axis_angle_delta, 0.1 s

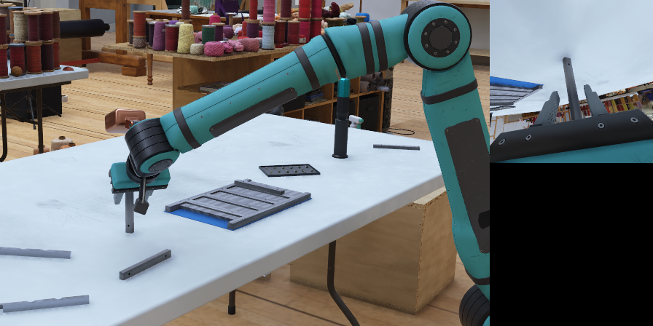R 762 317 80, 62 -42 -66, 56 83 -1, 47. Base. Camera -322 1526 572, 54 -81 -25, -83 -56 2

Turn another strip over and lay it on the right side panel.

position: 0.1 0.3 -0.6; rotation: -0.31 -0.35 -0.88 18.1; gripper: 4.3
base: 0.0 0.0 0.0
